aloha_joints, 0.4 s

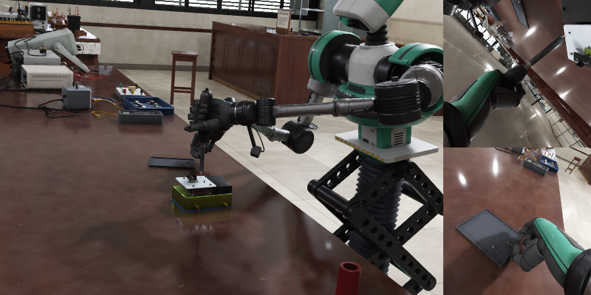R joints 21 10 -15 108 -27 -107 102, 512 -270 20, 33 4 -94, -2 -100 -5, 2, tips 17 35 106, 18 60 108, 6 43 74, -10 41 66, -21 39 59. L joints 96 44 -102 102 -16 -17 10, 660 35 216, 99 -8 -10, 9 98 15, 0, tips 35 -64 103, 20 -39 66, 5 -38 66, -10 -34 62, -22 -32 59. Torso joints 211. Base. Camera 1105 1400 540, -37 -89 -26, -93 36 8
[1.675, 0.776, -1.778, 1.779, -0.275, -0.290, 0.178, 0.00, 0.035, -0.064, 0.103, 0.020, -0.039, 0.066, 0.005, -0.038, 0.066, -0.010, -0.034, 0.062, -0.022, -0.032, 0.059, 0.359, 0.176, -0.254, 1.880, -0.464, -1.860, 1.776, 0.02, 0.017, 0.035, 0.106, 0.018, 0.060, 0.108, 0.006, 0.043, 0.074, -0.010, 0.041, 0.066, -0.021, 0.039, 0.059, 0.211, 0.000, 0.000, 0.000]

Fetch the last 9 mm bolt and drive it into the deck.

[1.666, 0.772, -1.774, 1.772, -0.277, -0.288, 0.179, 0.00, 0.034, -0.065, 0.102, 0.020, -0.045, 0.057, 0.005, -0.046, 0.060, -0.010, -0.042, 0.055, -0.022, -0.041, 0.047, 0.358, 0.176, -0.254, 1.880, -0.464, -1.860, 1.776, 0.02, 0.017, 0.034, 0.106, 0.017, 0.059, 0.108, 0.006, 0.043, 0.074, -0.010, 0.041, 0.065, -0.021, 0.039, 0.059, 0.211, 0.000, 0.000, 0.000]
